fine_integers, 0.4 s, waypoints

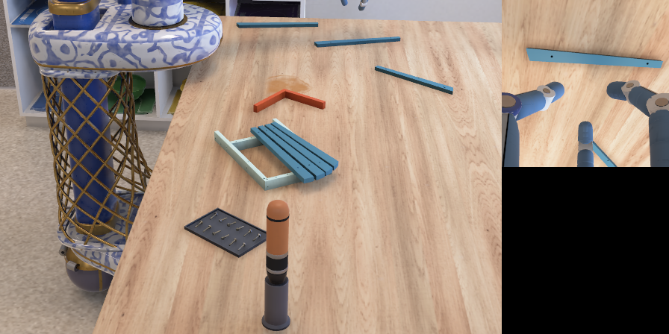R 609 256 139, -1 0 -100, 98 -18 0, 54, tips 0 -35 147, 30 18 147, -31 18 147. Base. Camera 483 -2168 903, -7 87 -48, 100 8 0
60894,25606,13875,-24155,-20043,67,5406,0,-3467,14672,3024,1761,14672,-3061,1782,14671,0,0,0

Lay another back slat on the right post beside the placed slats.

61576,28623,13939,-24847,-19224,94,5427,0,-3466,14719,2989,1758,14697,-3153,1844,14605,-1,5,0
